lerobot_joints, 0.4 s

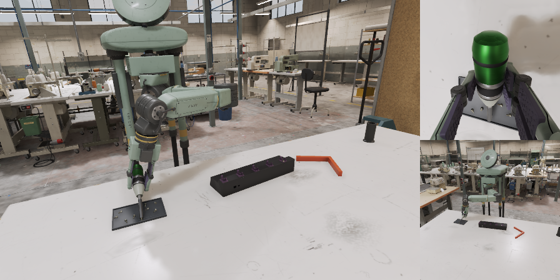R joints -42 92 86 109 74 81 113, 656 -170 62, -13 -28 -95, -3 96 -27, 37. Torso joints 602. Base. Camera 1355 -198 429, -87 35 -34, 39 92 -6
{"j1.pos": -42.2, "j2.pos": 91.9, "j3.pos": 86.2, "j4.pos": 109.1, "j5.pos": 73.5, "j6.pos": 81.2, "j7.pos": 112.8, "grip.pos": 30, "t1.pos": 602.1, "forward.pos": 0.0, "left.pos": 0.0, "turn_left.pos": 0.0}

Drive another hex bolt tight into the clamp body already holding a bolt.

{"j1.pos": -39.0, "j2.pos": 95.6, "j3.pos": 87.1, "j4.pos": 109.5, "j5.pos": 73.6, "j6.pos": 85.2, "j7.pos": 112.0, "grip.pos": 17, "t1.pos": 602.2, "forward.pos": 0.1, "left.pos": -0.1, "turn_left.pos": 0.0}
